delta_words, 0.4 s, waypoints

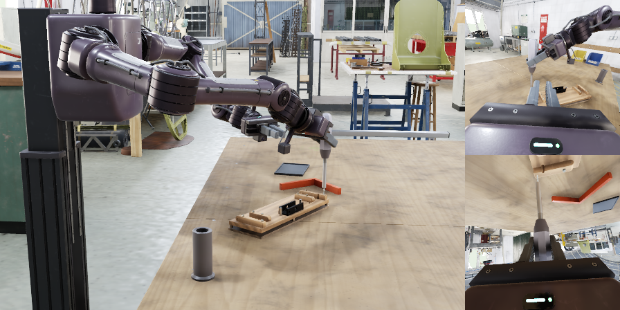R 253 320 1559, 61 54 58, -69 0 72, 29. L 131 321 1673, 50 10 -86, -87 0 -50, 13. Base. Camera 1265, 0 22 97, 100 0 0

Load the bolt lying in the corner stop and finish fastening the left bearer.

R down 6 close 29 L near 1 tipaway 0 B500500500
